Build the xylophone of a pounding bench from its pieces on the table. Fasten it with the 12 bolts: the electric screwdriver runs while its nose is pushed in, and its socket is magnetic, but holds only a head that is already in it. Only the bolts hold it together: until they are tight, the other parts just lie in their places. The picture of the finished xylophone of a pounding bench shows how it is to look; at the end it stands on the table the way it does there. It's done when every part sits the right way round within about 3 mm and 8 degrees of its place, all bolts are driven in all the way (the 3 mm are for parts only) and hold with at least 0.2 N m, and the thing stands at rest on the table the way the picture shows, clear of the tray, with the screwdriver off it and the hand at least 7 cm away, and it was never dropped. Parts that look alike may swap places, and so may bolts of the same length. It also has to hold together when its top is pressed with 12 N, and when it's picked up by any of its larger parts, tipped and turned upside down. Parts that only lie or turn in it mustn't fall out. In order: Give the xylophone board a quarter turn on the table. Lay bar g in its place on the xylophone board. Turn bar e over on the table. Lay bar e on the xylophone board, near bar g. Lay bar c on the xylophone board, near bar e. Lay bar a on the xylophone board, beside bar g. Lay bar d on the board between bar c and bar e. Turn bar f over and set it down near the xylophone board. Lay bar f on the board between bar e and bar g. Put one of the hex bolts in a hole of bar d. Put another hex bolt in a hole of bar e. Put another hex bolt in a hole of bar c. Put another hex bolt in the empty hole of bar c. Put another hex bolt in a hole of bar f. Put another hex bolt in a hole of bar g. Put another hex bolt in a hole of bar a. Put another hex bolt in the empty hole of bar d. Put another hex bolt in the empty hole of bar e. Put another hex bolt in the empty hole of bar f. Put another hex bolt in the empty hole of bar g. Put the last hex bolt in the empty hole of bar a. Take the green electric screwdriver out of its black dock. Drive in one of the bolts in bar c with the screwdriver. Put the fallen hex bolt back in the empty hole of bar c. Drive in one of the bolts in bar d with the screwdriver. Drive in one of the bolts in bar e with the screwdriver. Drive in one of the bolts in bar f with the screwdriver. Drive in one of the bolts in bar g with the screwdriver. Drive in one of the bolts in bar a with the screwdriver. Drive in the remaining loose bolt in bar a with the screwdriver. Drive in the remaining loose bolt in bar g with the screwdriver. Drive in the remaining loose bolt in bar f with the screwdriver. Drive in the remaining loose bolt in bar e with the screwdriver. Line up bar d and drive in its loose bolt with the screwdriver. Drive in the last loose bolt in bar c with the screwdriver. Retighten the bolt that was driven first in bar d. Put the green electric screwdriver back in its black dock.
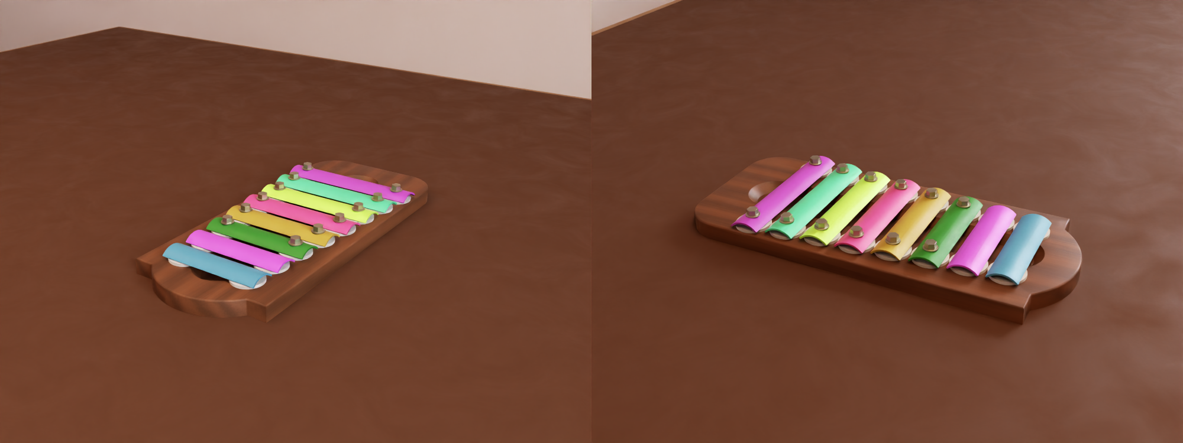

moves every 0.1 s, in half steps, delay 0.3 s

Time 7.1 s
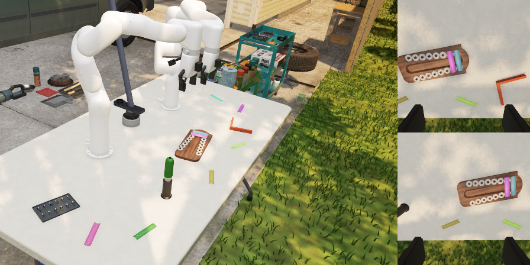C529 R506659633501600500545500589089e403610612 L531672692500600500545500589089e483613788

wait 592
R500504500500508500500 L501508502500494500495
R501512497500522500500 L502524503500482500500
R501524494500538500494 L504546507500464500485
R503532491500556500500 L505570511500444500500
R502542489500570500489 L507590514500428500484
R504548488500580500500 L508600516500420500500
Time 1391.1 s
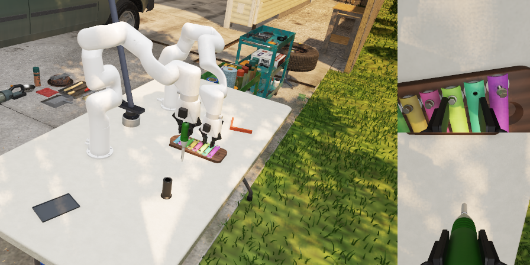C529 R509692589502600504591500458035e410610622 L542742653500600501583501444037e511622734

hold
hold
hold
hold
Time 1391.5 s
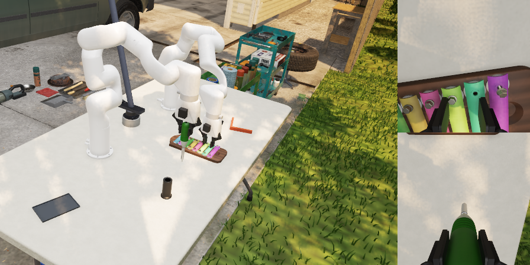C529 R509692589502600504591500458035e410610622 L542742653500600501583501444037e511622734

hold
hold
hold
hold
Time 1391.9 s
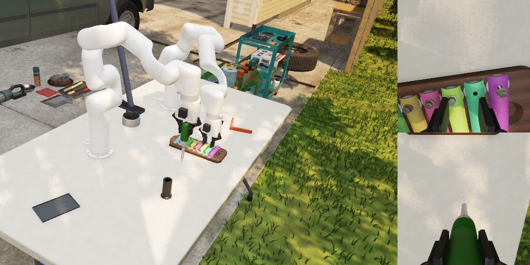C529 R509692589502600504591500458035e410610622 L542742653500600501583501444037e511622734

hold
hold
hold
hold
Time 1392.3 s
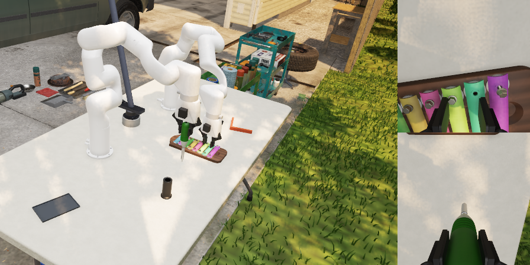C529 R509692589502600504591500458035e410610622 L542742653500600501583501444037e511622734

hold
hold
L503510501
hold
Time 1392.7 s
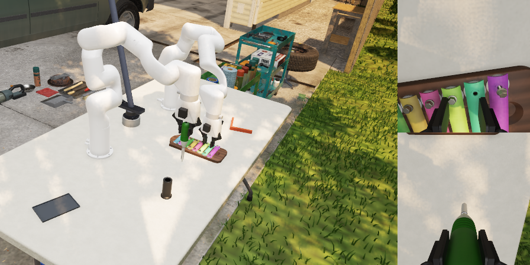C529 R509692589502600504591500458035e410610622 L542742653500600501583501444037e511622734

L503508501500500500500
L500506500
L500502500
L499498498
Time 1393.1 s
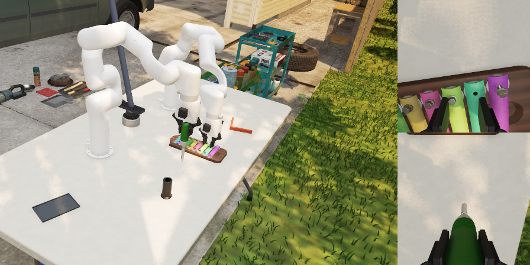C529 R509692589502600504591500458035e410610622 L542742653500600501583501444036e511622734

L500484500
L502468499
L497454499502510496500
L486452504512524492494
